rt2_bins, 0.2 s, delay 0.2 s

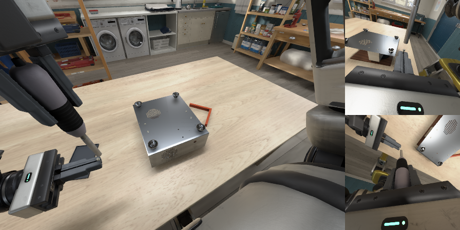R 304 45 383, -9 -9 -99, 68 -73 0, 31. L 308 67 209, -4 -99 -14, -100 4 -1, 2. Base. Head -27 45. Camera 112 -37 500, 63 -33 -71, -46 -89 0

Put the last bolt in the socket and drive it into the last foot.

0 128 127 128 128 128 128 253 128 127 128 127 129 128 255 128 128 128 128 128
